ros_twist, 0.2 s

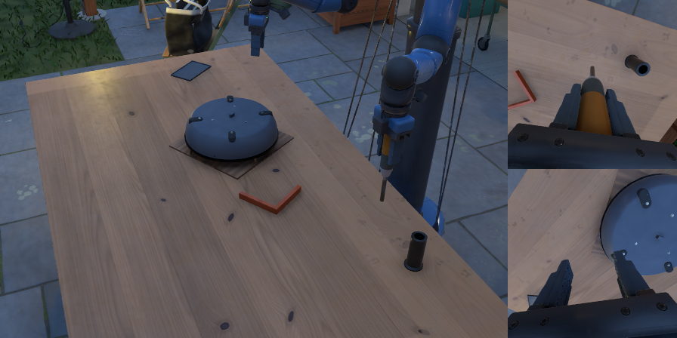R 402 -261 1023, 5 -1 -100, 68 73 3, 60. L 451 436 1023, -1 0 -100, 8 100 0, 34. Base. Camera 1343 1298 1855, -41 -70 -59, -86 51 -1

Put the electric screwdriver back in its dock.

right_twist: {linear: {x: 0.000, y: 0.000, z: 0.000}, angular: {x: 0.00, y: 0.00, z: 0.00}}
right_gripper: {position: 0.060}
left_twist: {linear: {x: -0.012, y: 0.223, z: -0.010}, angular: {x: 0.00, y: 0.02, z: 0.47}}
left_gripper: {position: 0.022}
cmd_vel: {linear: {x: 0.000, y: 0.000}, angular: {z: 0.00}}
